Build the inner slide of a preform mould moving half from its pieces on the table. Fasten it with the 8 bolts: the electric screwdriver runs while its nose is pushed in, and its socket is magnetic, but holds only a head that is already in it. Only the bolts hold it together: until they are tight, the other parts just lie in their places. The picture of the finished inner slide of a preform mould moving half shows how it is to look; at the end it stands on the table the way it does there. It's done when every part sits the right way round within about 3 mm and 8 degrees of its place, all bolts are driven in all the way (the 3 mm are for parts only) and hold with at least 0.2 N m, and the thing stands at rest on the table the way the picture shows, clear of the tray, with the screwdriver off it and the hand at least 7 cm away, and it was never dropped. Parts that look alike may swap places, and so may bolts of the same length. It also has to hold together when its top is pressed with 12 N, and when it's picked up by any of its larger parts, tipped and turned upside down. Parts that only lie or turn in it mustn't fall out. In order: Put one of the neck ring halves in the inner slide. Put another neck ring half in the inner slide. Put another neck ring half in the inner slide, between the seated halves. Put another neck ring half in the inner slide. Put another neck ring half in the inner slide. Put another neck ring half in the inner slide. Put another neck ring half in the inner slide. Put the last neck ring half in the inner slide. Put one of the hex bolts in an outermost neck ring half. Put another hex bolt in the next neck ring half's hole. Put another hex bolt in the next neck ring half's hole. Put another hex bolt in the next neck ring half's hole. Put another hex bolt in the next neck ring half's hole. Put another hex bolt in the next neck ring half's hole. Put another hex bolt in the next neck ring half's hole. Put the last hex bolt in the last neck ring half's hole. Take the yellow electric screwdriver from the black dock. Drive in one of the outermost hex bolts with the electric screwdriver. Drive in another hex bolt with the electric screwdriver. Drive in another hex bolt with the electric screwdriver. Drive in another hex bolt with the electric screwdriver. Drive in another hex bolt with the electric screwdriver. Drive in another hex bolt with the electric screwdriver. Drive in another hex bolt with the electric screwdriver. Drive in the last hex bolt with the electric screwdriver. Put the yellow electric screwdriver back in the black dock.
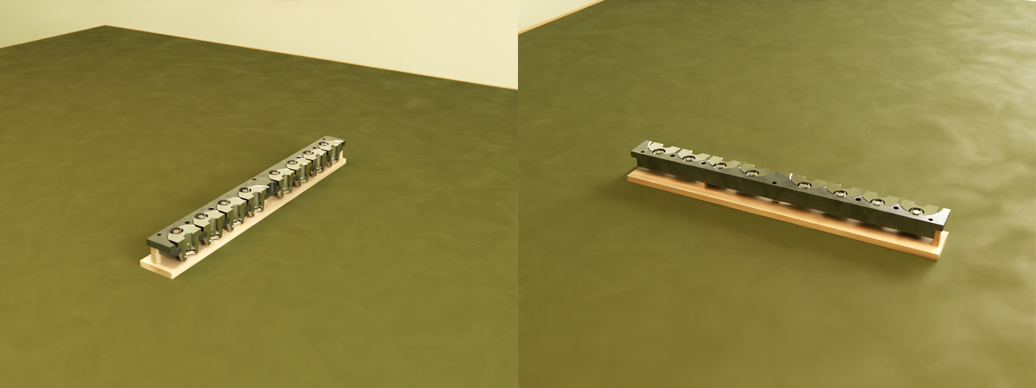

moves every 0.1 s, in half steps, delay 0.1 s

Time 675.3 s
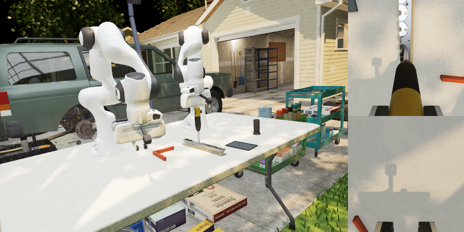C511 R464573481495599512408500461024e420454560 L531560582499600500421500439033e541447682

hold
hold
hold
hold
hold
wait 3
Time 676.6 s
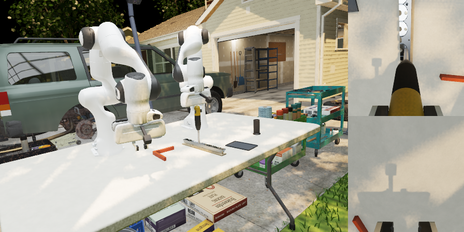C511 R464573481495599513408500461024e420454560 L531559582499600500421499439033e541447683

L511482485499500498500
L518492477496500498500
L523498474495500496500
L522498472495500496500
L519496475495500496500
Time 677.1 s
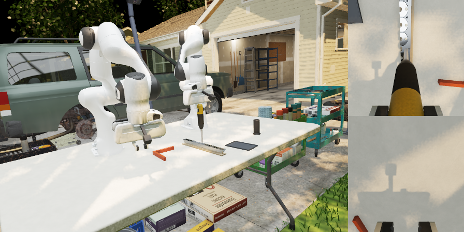C511 R464573481495599512408500461024e420454560 L535557577501600498421499439033e542447682

L513496481496500498500
L508498490
hold
hold
hold
hold
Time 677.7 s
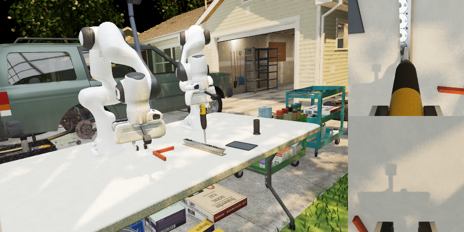C511 R464573481495599513408500461024e420454560 L537556574502600496421499439033e543448679

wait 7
L498504501499500498500
L498510501
L498512501
L500512500
L500514500
hold
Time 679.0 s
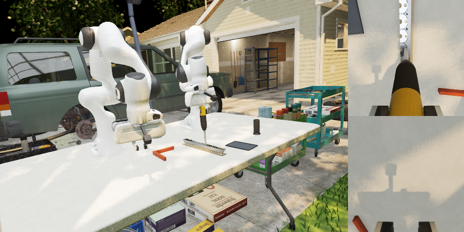C511 R464573481495599512408500461024e420454560 L537558574503600495421500439033e543448679

hold
hold
L498510501
hold
L498510501
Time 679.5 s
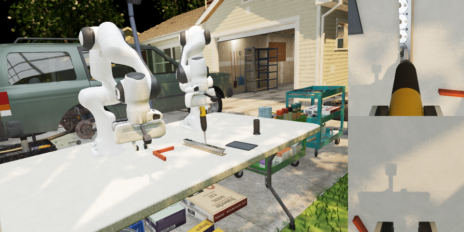C511 R464573481495599512408500461024e420454560 L537559574503600495421500439033e543449678

L500510500
hold
L503510500
hold
L502510503498500501500
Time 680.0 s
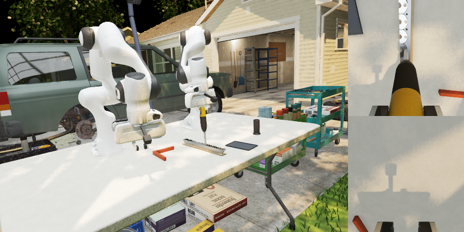C511 R464573481495599512408500461024e420454560 L537560574503600495421500439033e543449677

L501510504
L501510504
L498510504
hold
L500512500503500500500
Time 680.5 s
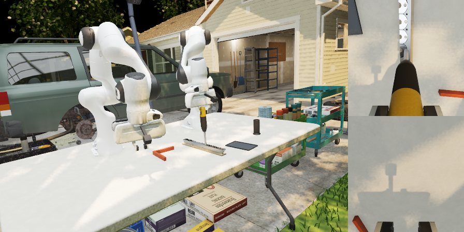C511 R464573481495599513408500461024e420454560 L537560574503600494421499439033e543449678

L504512495505500504500
L505510494506500505500
L505510494505500504500
L505510494505500504500
L505512494505500504500
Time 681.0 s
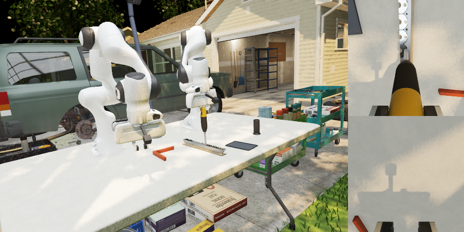C511 R464573481495599512408500461024e420454560 L538560572501600498421500439033e544449676

hold
hold
hold
hold
L501512502
